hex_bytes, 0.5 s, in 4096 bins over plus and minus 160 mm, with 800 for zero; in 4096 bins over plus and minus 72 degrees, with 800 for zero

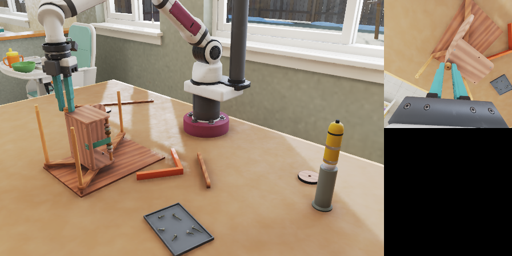R -347 311 865, 0 100 1, 97 0 -24, 17. Camera 1261, 0 40 92, 100 0 0

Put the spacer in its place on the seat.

7FE7F981C800800800FFF
